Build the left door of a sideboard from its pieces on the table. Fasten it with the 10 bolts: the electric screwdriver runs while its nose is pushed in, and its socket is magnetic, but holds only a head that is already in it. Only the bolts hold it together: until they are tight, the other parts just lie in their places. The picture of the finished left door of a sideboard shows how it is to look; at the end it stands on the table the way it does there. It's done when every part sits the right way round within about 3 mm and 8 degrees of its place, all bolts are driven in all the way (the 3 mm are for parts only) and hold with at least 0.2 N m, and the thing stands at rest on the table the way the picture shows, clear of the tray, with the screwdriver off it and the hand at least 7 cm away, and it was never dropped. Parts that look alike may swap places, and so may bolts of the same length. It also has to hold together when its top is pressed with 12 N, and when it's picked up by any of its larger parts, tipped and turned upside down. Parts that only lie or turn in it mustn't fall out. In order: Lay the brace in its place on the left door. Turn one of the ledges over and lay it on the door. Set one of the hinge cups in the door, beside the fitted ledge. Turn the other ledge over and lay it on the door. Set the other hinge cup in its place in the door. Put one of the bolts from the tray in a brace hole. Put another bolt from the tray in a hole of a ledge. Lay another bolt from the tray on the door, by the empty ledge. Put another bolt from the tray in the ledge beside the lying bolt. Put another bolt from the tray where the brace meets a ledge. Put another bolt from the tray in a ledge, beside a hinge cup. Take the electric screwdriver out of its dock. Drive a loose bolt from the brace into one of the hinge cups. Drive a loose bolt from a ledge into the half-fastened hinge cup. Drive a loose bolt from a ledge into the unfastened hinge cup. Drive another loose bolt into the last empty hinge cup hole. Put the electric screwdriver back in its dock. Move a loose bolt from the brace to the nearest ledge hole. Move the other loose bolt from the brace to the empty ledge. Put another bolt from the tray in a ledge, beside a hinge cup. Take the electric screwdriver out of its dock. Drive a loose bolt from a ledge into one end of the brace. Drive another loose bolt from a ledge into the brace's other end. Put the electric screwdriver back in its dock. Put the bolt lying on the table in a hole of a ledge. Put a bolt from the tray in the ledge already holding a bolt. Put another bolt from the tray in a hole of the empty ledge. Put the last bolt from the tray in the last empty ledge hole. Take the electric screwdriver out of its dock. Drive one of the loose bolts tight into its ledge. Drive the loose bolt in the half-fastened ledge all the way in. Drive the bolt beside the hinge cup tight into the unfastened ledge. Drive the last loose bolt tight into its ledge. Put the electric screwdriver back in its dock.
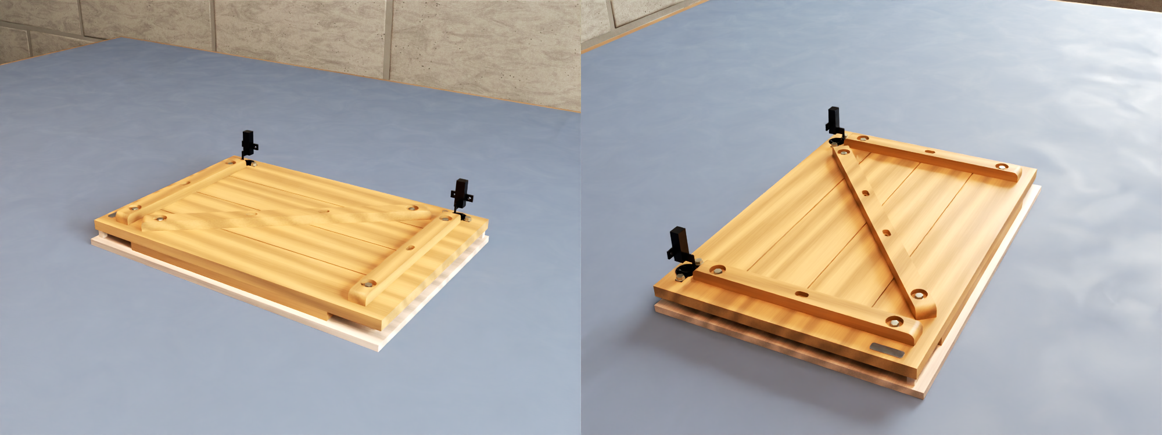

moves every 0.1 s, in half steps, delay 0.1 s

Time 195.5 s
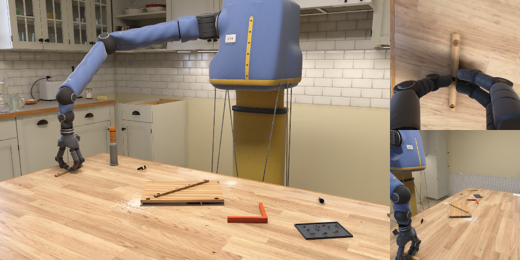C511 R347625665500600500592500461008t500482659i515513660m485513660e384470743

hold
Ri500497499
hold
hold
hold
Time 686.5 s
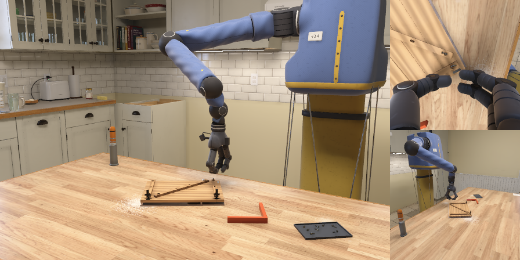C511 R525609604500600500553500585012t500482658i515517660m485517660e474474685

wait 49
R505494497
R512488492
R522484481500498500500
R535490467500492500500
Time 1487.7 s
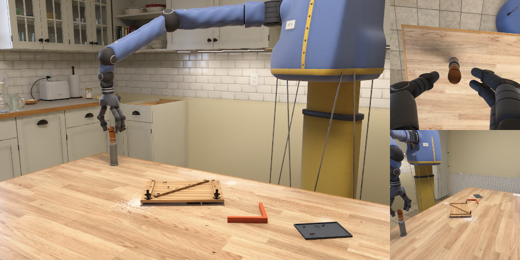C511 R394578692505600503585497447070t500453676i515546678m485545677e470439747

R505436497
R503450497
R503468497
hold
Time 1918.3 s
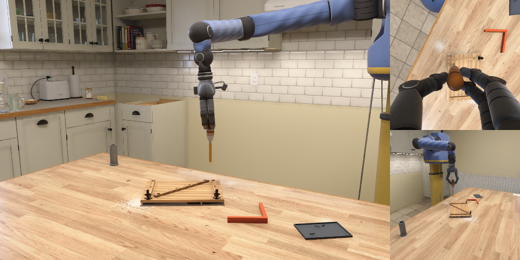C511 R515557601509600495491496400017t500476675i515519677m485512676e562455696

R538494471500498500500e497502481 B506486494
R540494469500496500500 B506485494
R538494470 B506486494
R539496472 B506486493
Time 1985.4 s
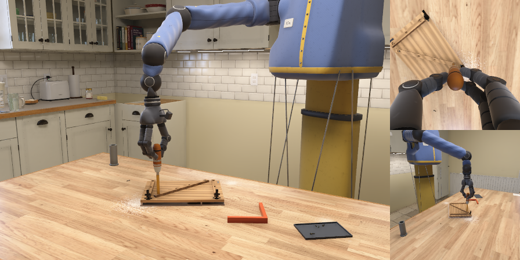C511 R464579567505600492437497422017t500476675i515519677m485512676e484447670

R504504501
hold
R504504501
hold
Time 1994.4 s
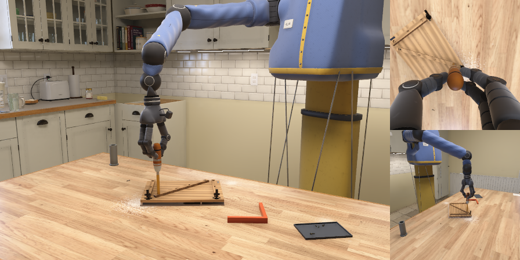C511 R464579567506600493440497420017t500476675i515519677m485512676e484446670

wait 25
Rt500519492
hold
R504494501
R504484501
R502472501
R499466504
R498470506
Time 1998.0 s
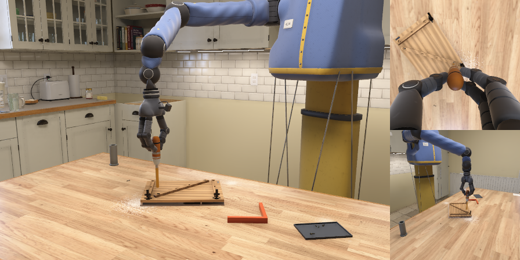C511 R464572568506600492440497420017t500476675i515519677m485512676e483442672

hold
hold
hold
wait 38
R500494503
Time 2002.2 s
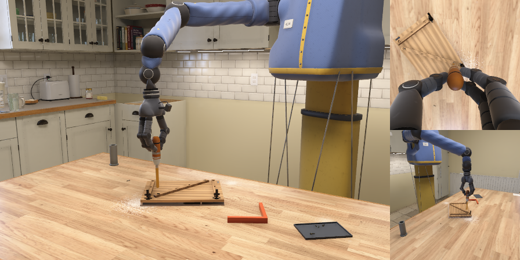C511 R464572568506600493440497420017t500476675i515519677m485512676e483442672

R497486510
R490478522
R480478538
R470484553e483488537
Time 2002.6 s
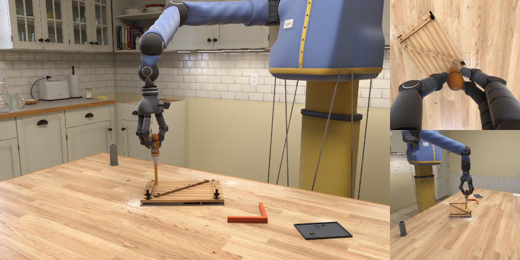C511 R461570572505600493440497420017t500476675i515519677m485512676e481440675

R467488566
R462488575
R460488581e475492565
R456482583
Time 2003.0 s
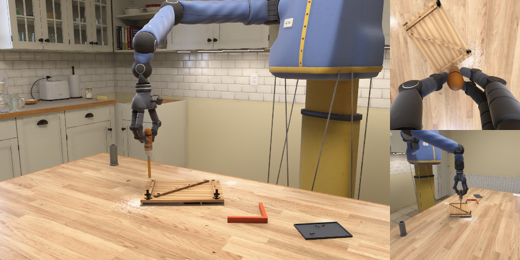C511 R453568587505600492440497420017t500476675i515519677m485512676e475437688

R457480584
R459480582e484484561
R459486582
R457484581
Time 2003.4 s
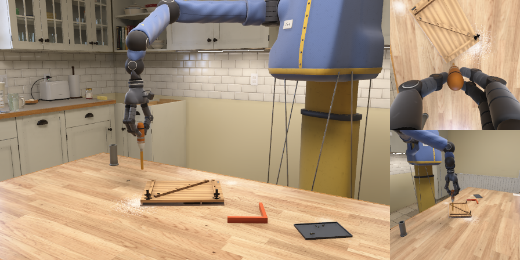C511 R444565603505600492440497420017t500476675i515519677m485512676e470433704

R460486581e490492559
R456480580
R456482580
R454480581e494488555
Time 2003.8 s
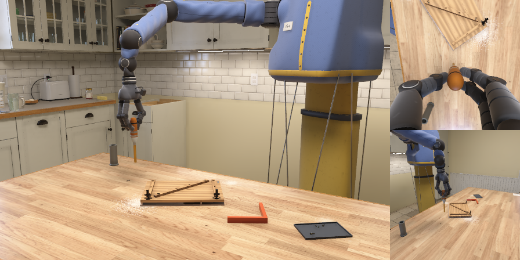C511 R433562623505600492440497420017t500476675i515519677m485512676e468430719

R456484583
R454482579
R456484580e499492548
R460484581502500501500
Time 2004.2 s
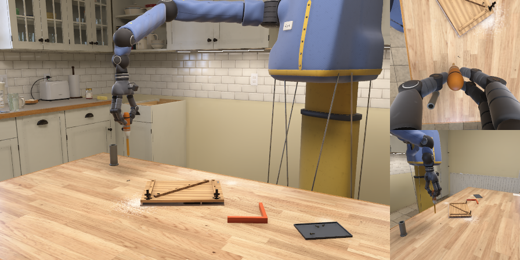C511 R422560642506600492440497420017t500476675i515519677m485512676e467427733

R462484582
R460482584e501494547
R459486585
R457486581e502496538
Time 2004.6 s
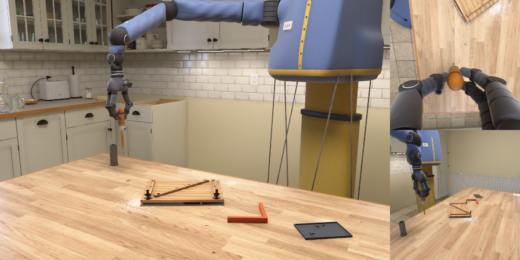C511 R414557658505600492440497420017t500476675i515519677m485512676e467425746

R459488582
R458482577e502496533
R462488578
R465488575
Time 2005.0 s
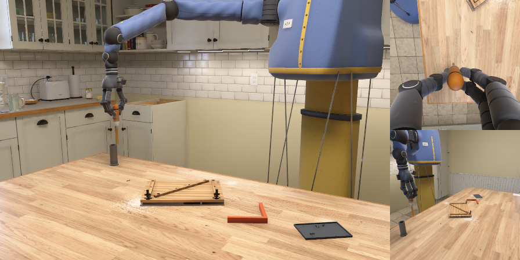C511 R402555678505600492440497420017t500476675i515519677m485512676e468423756

R474490564e504502521
R479486548500500503500
R487492535
R489496527
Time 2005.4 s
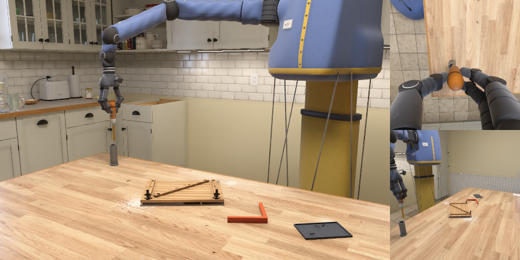C511 R396554691505600492440497420017t500476675i515519677m485512676e470422762

R495508516
R499512507
R502506501
R503498500
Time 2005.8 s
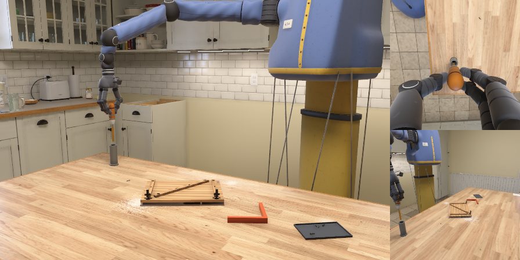C511 R394556695505600493440497420017t500476675i515519677m485512676e470423763

hold
hold
hold
hold
hold
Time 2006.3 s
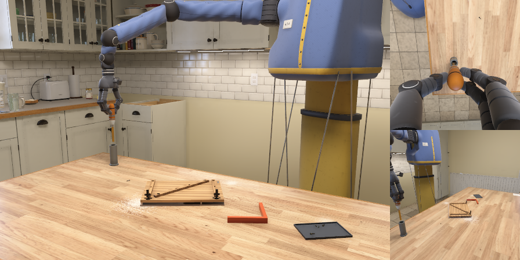C511 R394556695504600493440497420017t500476675i515519677m485512676e470424764

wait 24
Rm500494497
hold
hold
Rm500494498
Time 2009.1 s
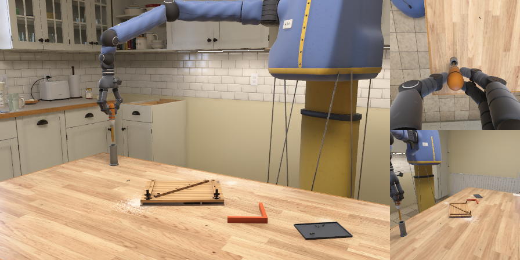C511 R394556695504600493440497420017t500476675i515519677m485512676e470424763

hold
hold
hold
R504504498
R501518496
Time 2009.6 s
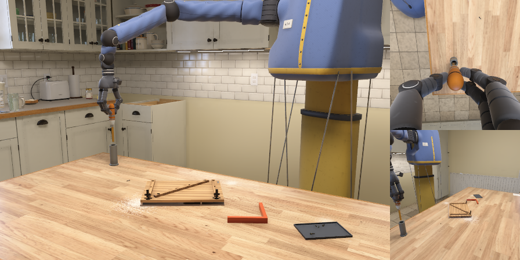C511 R394556695504600493440497420017t500476675i515519677m485512676e470424763

R501534496
R501546498
R502554501
R503554503
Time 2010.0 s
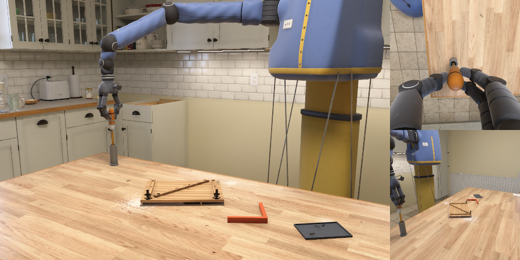C511 R394564694505600493440497420017t500476675i515519677m485512676e469429761

R503554503499502502500e496540476
R503552500
R504546498
R508538499
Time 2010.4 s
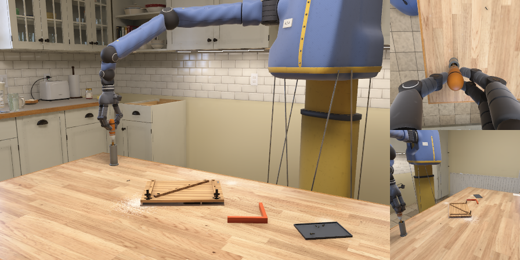C511 R393578694505600492440497420017t500476675i515519677m485512676e468436757

R506518499
R506504499
hold
hold
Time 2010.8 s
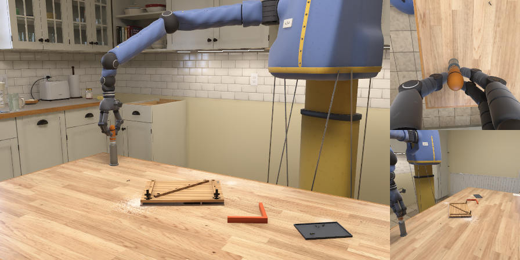C511 R394584694504600492440497420017t500476675i515519677m485512676e468440756

hold
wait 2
R503496500
R503500500
R504504498
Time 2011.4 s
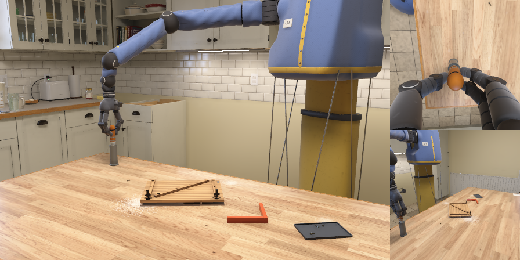C511 R394584694504600492440496420017t500476675i515519677m485512676e468440756

R504506498
R503504500
R504504501
R504494501
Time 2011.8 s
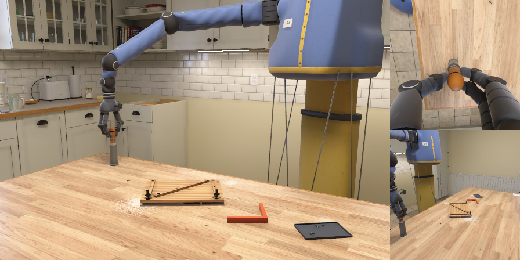C511 R394586694504600492440496420017t500476675i515519677m485512676e468442755

Rt500518493
hold
hold
hold
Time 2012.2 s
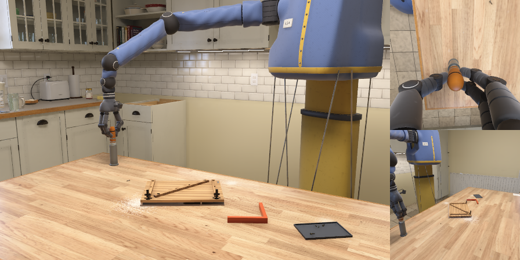C511 R394586694504600492440496420017t500476675i515519677m485512676e468442756

R504494498
hold
hold
R503496500t500516494i500479491
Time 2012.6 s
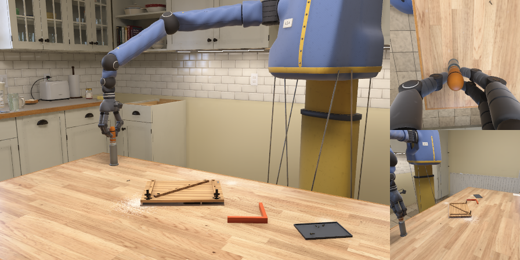C511 R394586694504600492440496420017t500476675i515519677m485512676e468442756

Rt500507498i500491497m500498499
Rt500499500i500501500m500501500
Rt500498500i500502500m500502500
Rt500497500i500503500m500503500
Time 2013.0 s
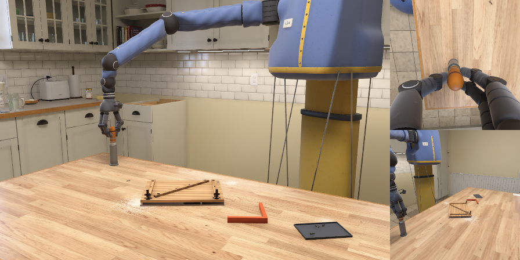C511 R394585694504600492440496420019t500475675i515520677m485513676e468442755

Rt500496500i500503500m500505500
Rt500488501i500513500m500520501
Rt500480501i500521500m500528501
Rt500482501i500520501m500526501
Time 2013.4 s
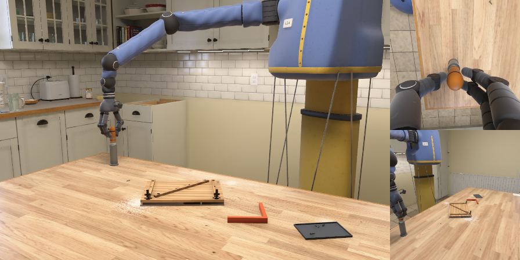C511 R394586694504600492440496420031t500469675i515525677m485520677e468442755

Rt500491501
hold
hold
hold
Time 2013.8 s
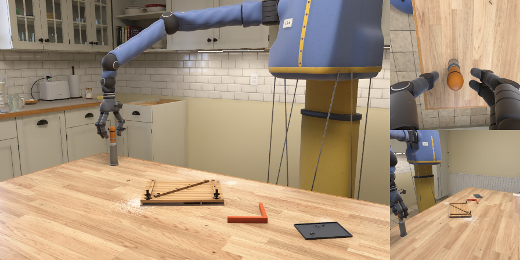C511 R394586694504600492440496420069t500453677i515544678m485544678e468442756

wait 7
R503488500
R503476500
R503458500
R503440503
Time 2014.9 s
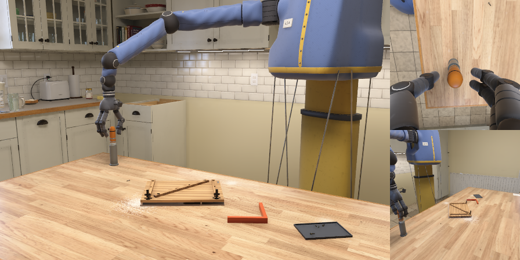C511 R394583694504600492440496420069t500453677i515545678m485545678e468440756

R502428504
R503426503e500464503
R504434501
R504450498
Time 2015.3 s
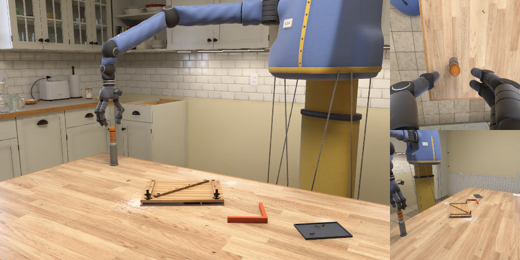C511 R394568695504600492440496420069t500453677i515545678m485545678e469432761

R504468495
hold
hold
hold
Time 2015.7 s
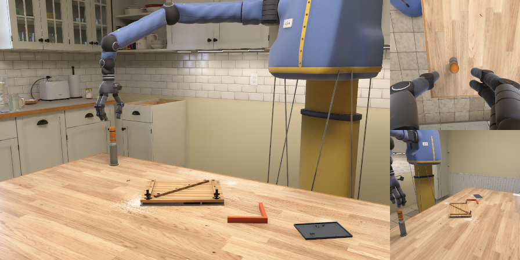C511 R394563694504600492440496420069t500453677i515545678m485545678e469428763

hold
hold
hold
hold
R503496500
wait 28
Rt500495501i500505501m500505502
Rt500482504i500518503m500518504
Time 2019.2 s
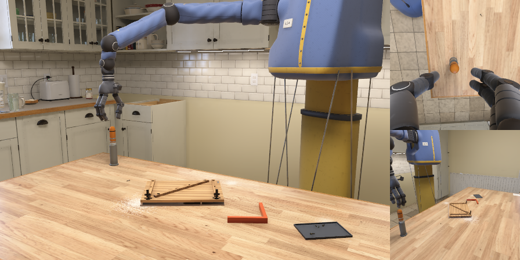C511 R394563694504600492440496420070t500453677i515545678m485545678e469428762

Rt500469503i500531503m500530503
Rt500463499i500532500m500532500
Rt500472496i500528497m500528497
Rt500485496
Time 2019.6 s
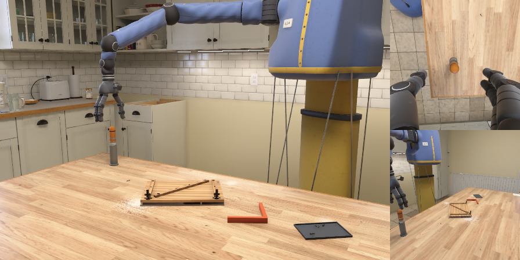C511 R394563694504600492440496420138t500417679i515578681m485578681e469428762

Rt500494498
Ri500503499m500503499
Rt500499500
hold
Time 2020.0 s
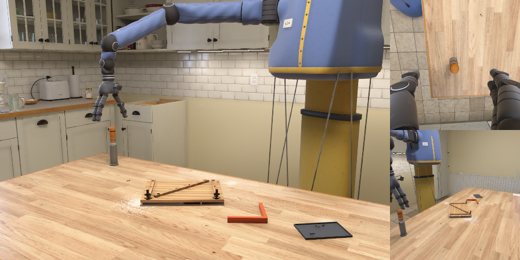C511 R394563694504600492440496420152t500408677i515590679m485590679e469428762

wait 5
R504494498t500504500i500497500m500497500
R505482497t500512500i500488500m500488500
R506472492
R510488478t500510499i500490499m500490499
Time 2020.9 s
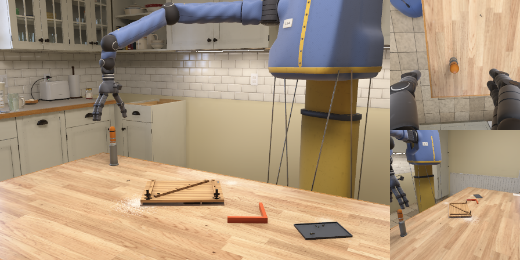C511 R394562694504600492440496420150t500413677i515585679m485586679e469428763

R519516461t500508499i500490499m500490499
R527540445503500500500t500507500i500489500m500489500
R532550436503500503500t500506500i500488500m500489500e491532441
R533558431503500503500t500506500i500488500m500488500
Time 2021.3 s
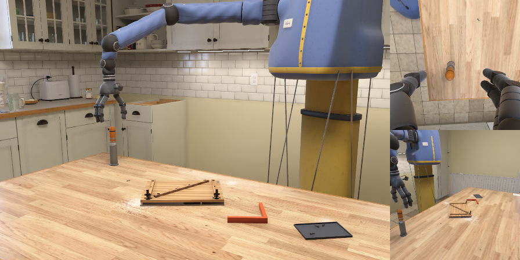C511 R398565686504600493439497420123t500425677i515571678m485571678e468430758

R530560434503500503500t500507500i500488500m500489500
R532564436t500508500i500488500m500488500
R530560434500500503500t500508500i500488500m500488500
R532562436502500504500t500509500i500488497m500488499e501546432
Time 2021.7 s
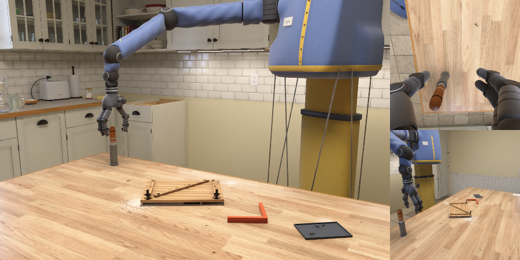C511 R404579671504600496440499420101t500433677i515557678m485557678e467438745

R533564434t500509500i500488492m500488493
R531562430503500503500t500510500i500488486m500488487
R530558432t500509500i500488485m500488484
R532558428500500503500t500510497i500489490m500489489
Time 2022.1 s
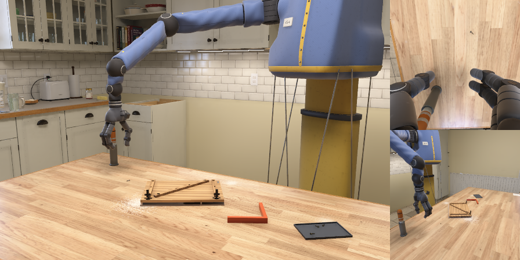C511 R410594657502600498440500420074t500444677i515540670m485541672e468448730

R537560432502500504500t500512490i500490495m500490494e515552425
R535556435t500512485i500491499m500490498
R529550439t500512485i500487499m500487499
R524540452502500501500t500510491i500489500m500489500
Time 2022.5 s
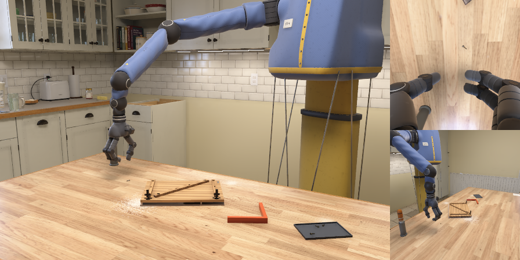C511 R417608642501600499440500420046t500459668i515527660m485528660e471458714

R521530468t500508496i500495500m500495500
R510512485500500503500t500506499i500497500m500496500
R505502497t500505500m500498500
Rt500507500
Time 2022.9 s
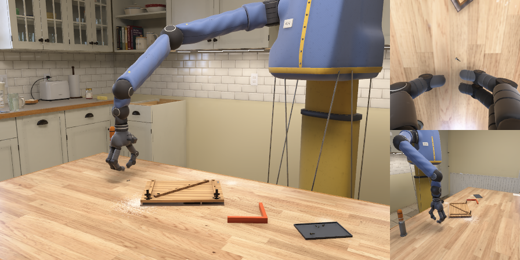C511 R420615634501600500440501420025t500470658i515518660m485518660e474465706

Rt500507500
Rt500506500
Rt500505500
Rt500501499i500499499m500499499
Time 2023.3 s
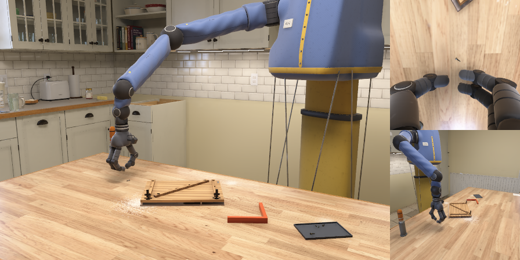C511 R420615634500600500440500420016t500478659i515517660m485517660e474465706

Rt500504497i500496498m500496498
Rt500507496i500493497m500493497
hold
Rt500499503i500503502m500503502
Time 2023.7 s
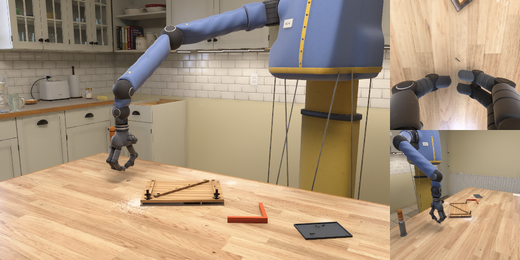C511 R420615634500600500440500420008t500483656i515514658m485513659e474465706

hold
hold
Rt500499501
Rm500501500
